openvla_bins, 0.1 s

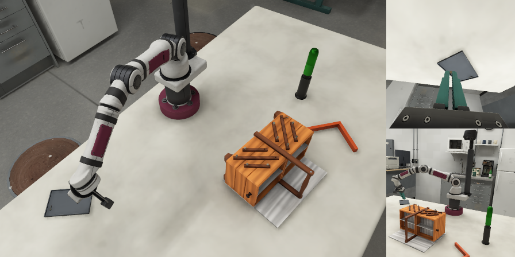R -353 207 956, -35 33 88, -58 66 -48, 6. Camera 921, -6 -63 -78

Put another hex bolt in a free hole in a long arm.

142 129 117 125 130 119 11
